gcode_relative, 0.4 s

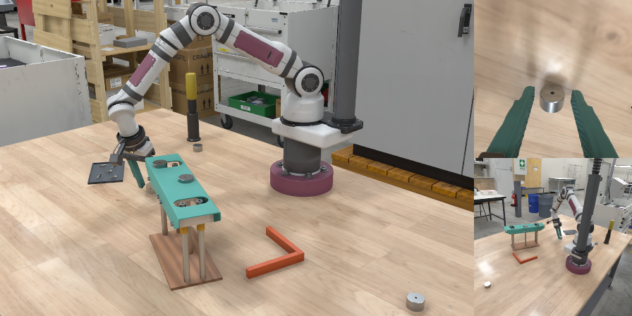R 334 -235 27, -31 -11 -94, 34 -94 -1, 44. Camera 1021 874 600, -62 -69 -36, -74 67 -2

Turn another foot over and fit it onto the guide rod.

G91 G1 X4.1 Y-0.3 Z-5.4 A-7.2 B19.0 C-1.2 S44.1
